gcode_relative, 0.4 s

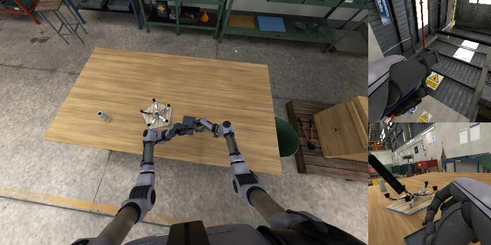R 479 -103 75, -8 79 -61, 89 33 31, 0, tips 15 40 108, 21 52 109, 5 44 67, -12 41 60, -27 39 54. L 365 -39 307, -61 -71 34, -71 30 -64, 0, tips 66 -94 79, 21 -42 74, 5 -40 73, -11 -37 71, -28 -44 73. Base. Camera 215 -7 890, 36 -4 -93, -12 -99 0

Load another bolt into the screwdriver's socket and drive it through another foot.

T1 G91 G1 X-1.7 Y-5.7 Z8.7 A5.8 B7.7 C-12.2 S0.0
